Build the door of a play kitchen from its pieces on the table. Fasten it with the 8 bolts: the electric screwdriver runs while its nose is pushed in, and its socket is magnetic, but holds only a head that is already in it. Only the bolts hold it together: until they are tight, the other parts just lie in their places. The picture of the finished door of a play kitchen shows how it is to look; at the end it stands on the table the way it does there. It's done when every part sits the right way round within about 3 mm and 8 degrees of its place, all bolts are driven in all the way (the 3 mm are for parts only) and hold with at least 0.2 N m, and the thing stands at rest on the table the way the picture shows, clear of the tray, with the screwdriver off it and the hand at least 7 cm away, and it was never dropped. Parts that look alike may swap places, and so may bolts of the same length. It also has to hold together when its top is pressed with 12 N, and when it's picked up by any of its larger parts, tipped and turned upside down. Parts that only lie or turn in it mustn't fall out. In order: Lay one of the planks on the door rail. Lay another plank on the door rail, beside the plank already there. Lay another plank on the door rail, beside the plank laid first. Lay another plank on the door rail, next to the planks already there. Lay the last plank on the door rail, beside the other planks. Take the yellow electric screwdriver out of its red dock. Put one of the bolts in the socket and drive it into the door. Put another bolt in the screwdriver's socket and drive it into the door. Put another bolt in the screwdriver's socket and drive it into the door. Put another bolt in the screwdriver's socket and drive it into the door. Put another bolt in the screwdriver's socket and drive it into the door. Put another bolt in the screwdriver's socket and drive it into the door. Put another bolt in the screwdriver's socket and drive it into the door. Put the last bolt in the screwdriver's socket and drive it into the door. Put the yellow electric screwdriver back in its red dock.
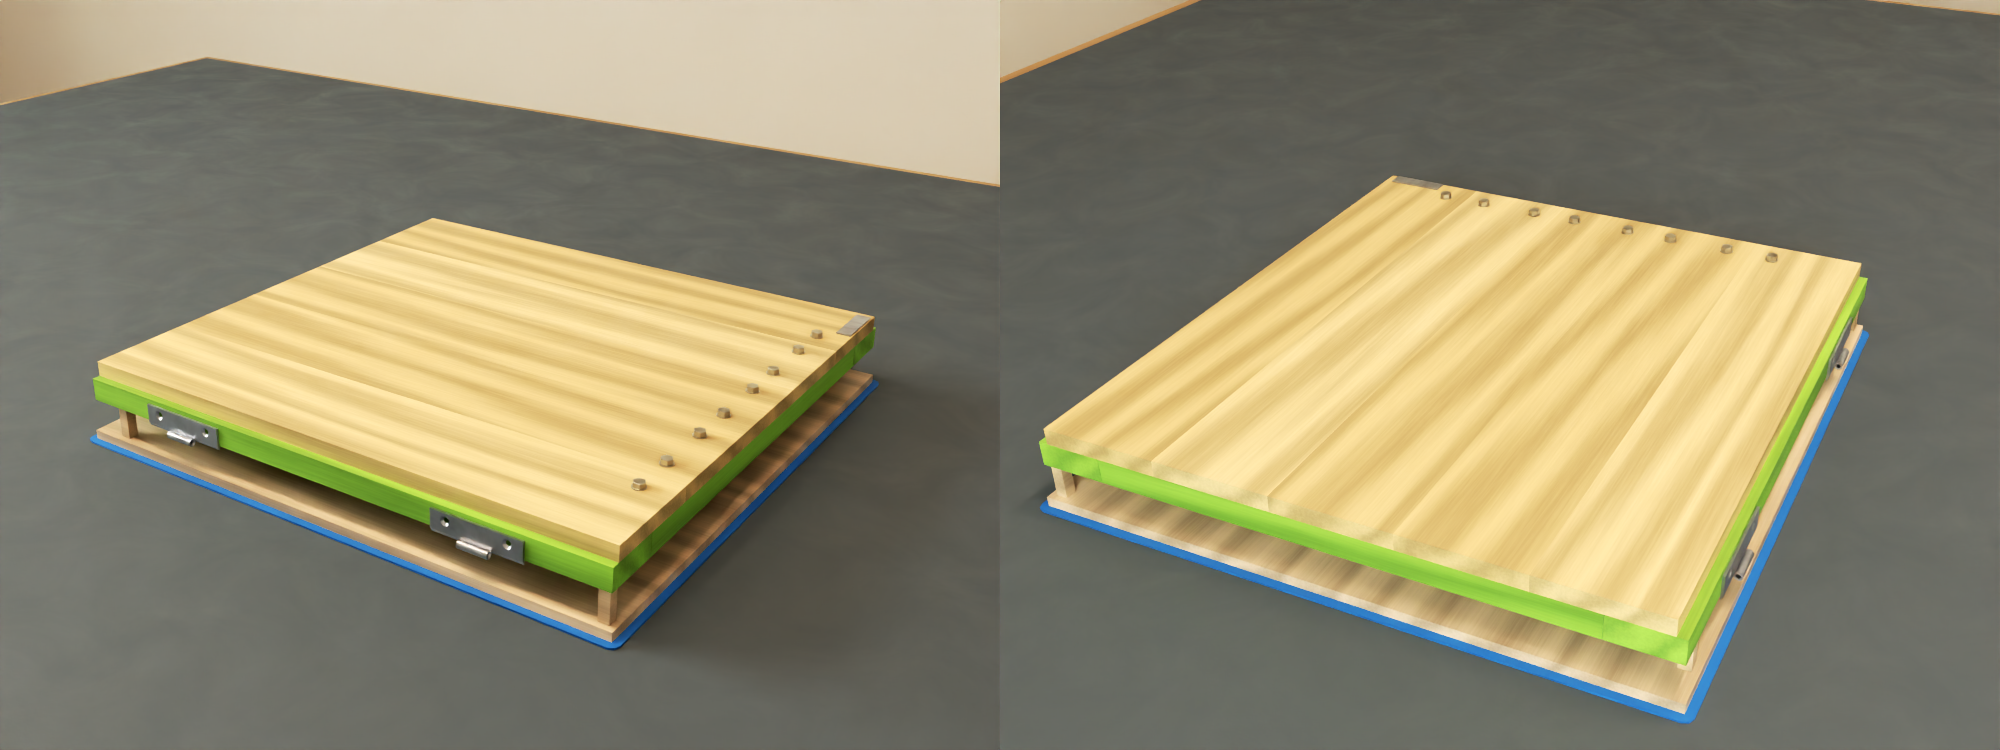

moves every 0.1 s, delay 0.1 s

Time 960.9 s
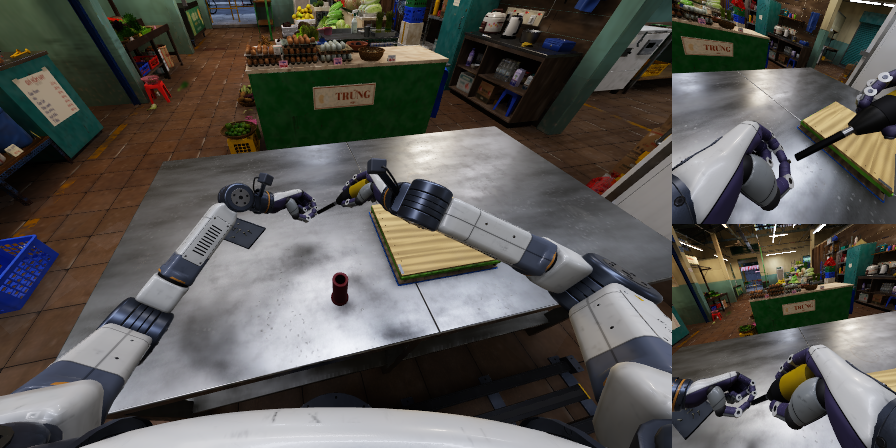C548 R506594356432569525523487596027t515524624i524566625m505566625r490543556l478542551e608589291 L483621364573564476471497404000t519460607i519447607m507456564r490458558l478459552e404613282 E500548

hold
hold
hold
hold
hold
hold
hold
Rt504529490
hold
hold
Lt500496498
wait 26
Ri497485495
hold
Rm501489496
hold
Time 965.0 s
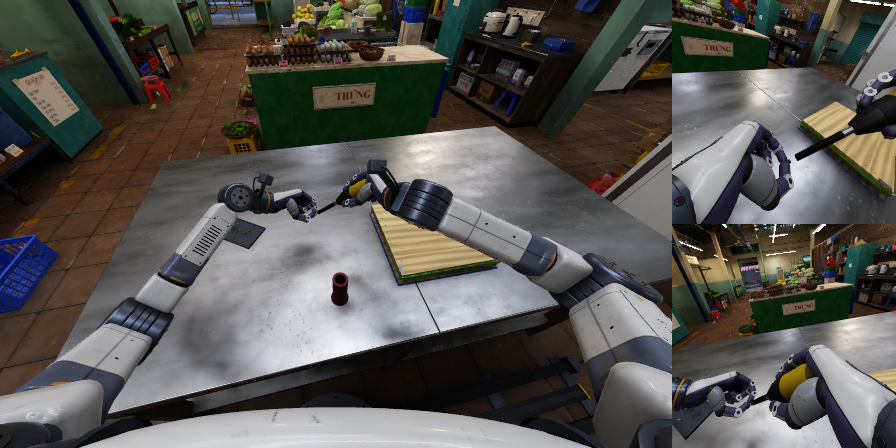C548 R506594356432569525523487596027t515524624i523566625m505566625r490543556l478542551e608589291 L483621364573564476471497404000t518460607i519447607m507456564r490458558l478459552e404613282 E500548

hold
Rt503529490
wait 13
Ri498486495
hold
hold
hold
hold
